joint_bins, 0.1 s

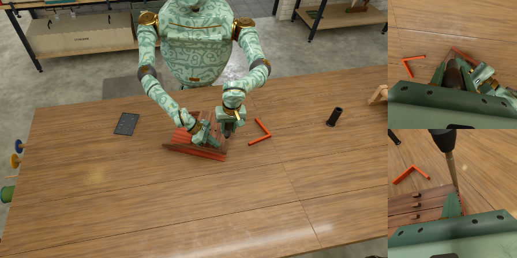R joints 87 -3 -85 44 -82 52 -67, 635 150 91, 11 76 -64, 99 -14 1, 0. L joints 99 17 -62 53 124 -141 -84, 654 188 222, 0 0 -100, 17 -98 0, 34. Torso joints 233. Base. Camera 1370 120 1068, -64 -6 -77, -10 99 0

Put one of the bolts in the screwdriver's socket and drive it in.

128 128 128 128 128 128 128 0 128 128 128 128 128 128 128 0 128 128 128 128
